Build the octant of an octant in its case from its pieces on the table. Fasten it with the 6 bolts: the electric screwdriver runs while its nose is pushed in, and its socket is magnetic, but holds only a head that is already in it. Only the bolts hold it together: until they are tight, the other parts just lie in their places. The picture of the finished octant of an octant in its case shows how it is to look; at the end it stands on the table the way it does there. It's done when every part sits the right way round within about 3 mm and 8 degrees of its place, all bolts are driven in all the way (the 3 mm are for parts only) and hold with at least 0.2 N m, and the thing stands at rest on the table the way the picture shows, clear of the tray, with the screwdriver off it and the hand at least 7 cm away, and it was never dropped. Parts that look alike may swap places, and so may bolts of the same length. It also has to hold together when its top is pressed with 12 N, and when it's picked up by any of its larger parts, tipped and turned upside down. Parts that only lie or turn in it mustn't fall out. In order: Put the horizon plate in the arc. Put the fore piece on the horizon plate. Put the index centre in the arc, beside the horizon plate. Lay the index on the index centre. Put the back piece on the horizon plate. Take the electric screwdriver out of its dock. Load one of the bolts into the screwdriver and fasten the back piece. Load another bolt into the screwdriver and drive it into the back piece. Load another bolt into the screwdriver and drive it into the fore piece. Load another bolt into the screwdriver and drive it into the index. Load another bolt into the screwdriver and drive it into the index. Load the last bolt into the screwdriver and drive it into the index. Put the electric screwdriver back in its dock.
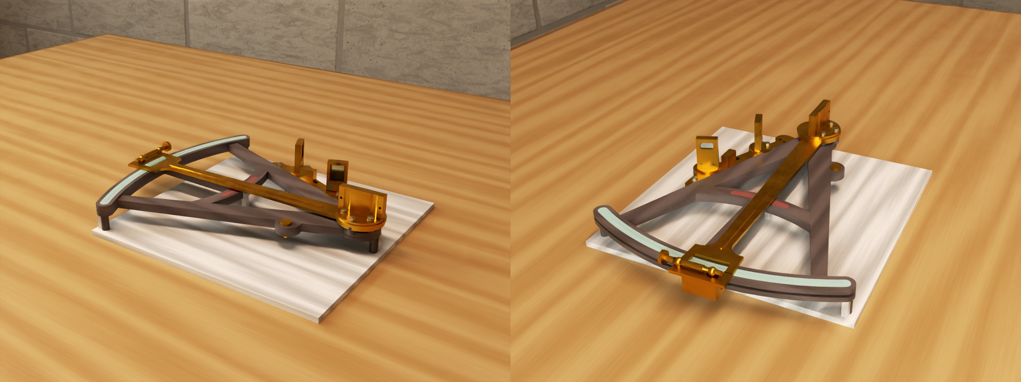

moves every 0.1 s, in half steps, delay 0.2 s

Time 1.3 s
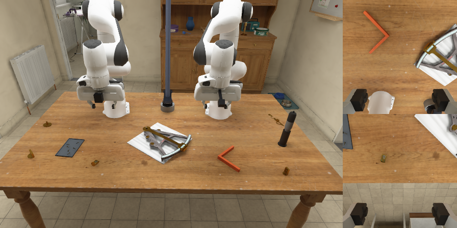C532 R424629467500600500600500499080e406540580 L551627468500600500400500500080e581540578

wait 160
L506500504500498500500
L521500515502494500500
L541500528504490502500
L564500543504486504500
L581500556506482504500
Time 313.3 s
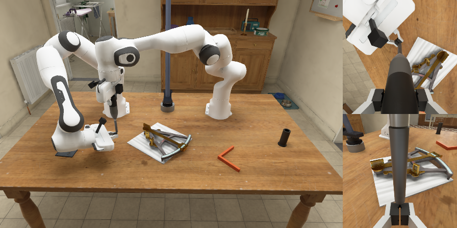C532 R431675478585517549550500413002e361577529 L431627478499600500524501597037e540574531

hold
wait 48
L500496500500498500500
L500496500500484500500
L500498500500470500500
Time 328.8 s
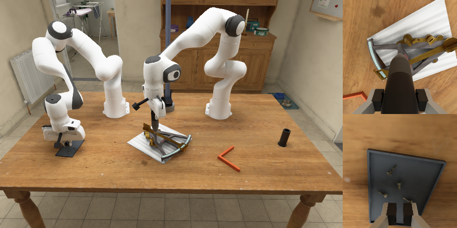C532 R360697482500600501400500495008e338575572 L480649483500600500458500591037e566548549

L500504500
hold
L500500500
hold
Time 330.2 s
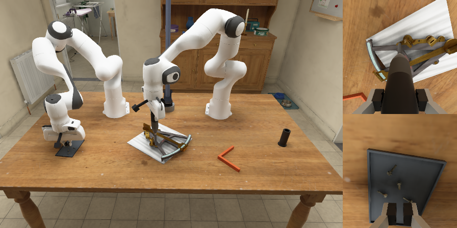C532 R360697482500600501400500495008e338575572 L479652484501600499458501591037e566549548

hold
L500504500
L500506500
L502508500
L502508500
hold
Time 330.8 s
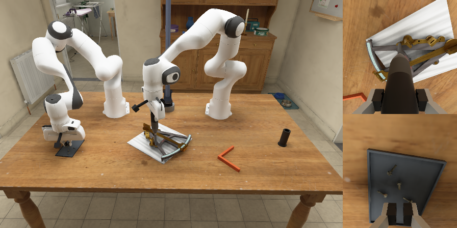C532 R360697482500600501400500495008e338575572 L479652484501600499458501591037e565549548

L500508500
hold
L502510500
L502508500
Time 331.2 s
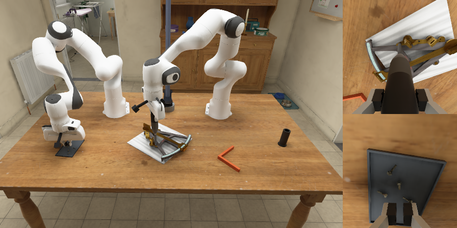C532 R360697482500600501400500495008e338575572 L479653484501600499458501591037e565549548

hold
L502508500
hold
hold
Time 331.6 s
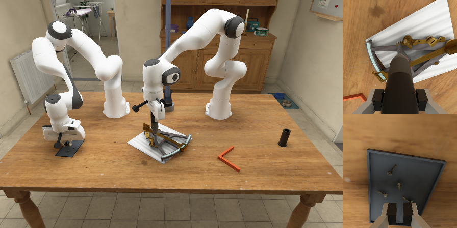C532 R360697482500600501400500495008e338575572 L479653484501600499458501591037e565549547

L502508500
hold
L502510500
hold
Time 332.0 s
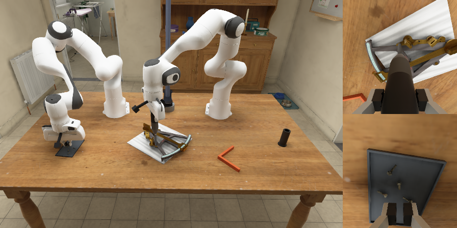C532 R360697482500600501400500495008e338575572 L479653484501600499458501591037e565549547

hold
hold
hold
hold
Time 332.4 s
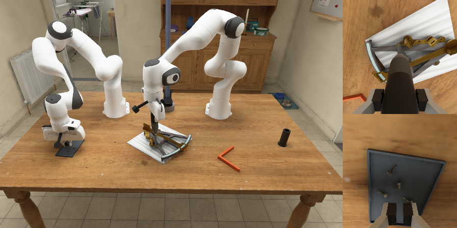C532 R360697482500600501400500495008e338575572 L479653484501600500458501591037e565549547

L502510500
hold
hold
hold
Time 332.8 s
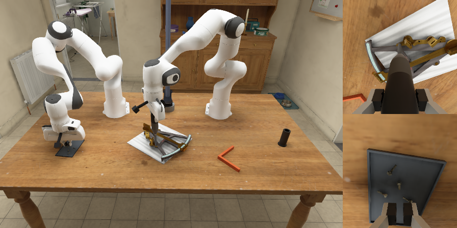C532 R360697482500600501400500495008e338575572 L479653484501600500458501591037e565550547

hold
hold
L502510500
hold
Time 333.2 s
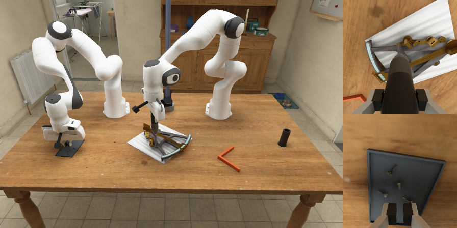C532 R360697482500600501400500495008e338575572 L479654484501600500458501591037e565550547

hold
hold
hold
hold
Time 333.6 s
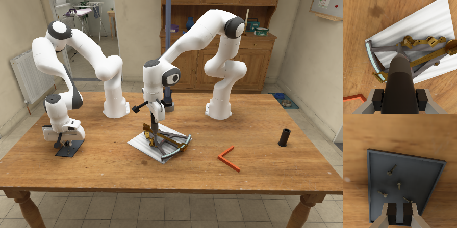C532 R360697482500600501400500495008e338575572 L479654484501600500458501591037e565550547

hold
hold
hold
R500502500 L500510500
